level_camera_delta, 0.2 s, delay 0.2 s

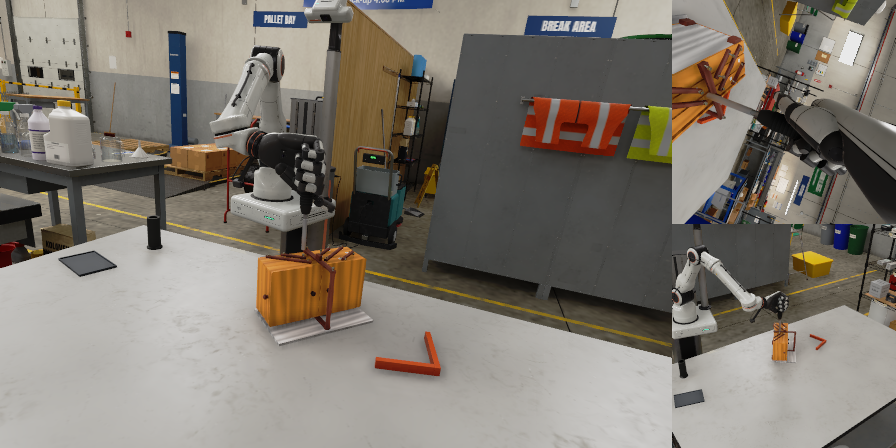R -21 185 782, 41 33 -85, 90 -1 43, 0, tips 92 136 113, 31 50 89, 8 51 79, -17 52 69, -42 62 70. Base. Camera 503, 3 30 95, 100 -10 0

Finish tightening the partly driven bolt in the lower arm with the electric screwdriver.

R502509499501500500501t499499500i500501498m500503500r500502498l500501499 B500500500
